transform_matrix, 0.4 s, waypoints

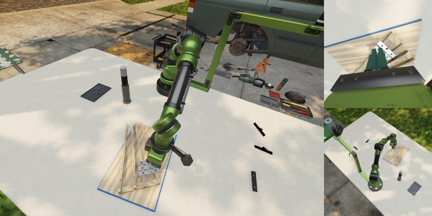R 499 180 56, 1 -7 -100, 99 11 0, 6. Camera 721 275 562, -66 -29 -69, -47 88 8
matrix: -0.108 0.994 0.006 0.499 0.991 0.108 -0.074 0.180 -0.075 -0.002 -0.997 0.056; gripper: 0.006

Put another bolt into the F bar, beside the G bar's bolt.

matrix: -0.108 0.994 0.006 0.498 0.991 0.108 -0.074 0.184 -0.074 -0.002 -0.997 0.046; gripper: 0.000
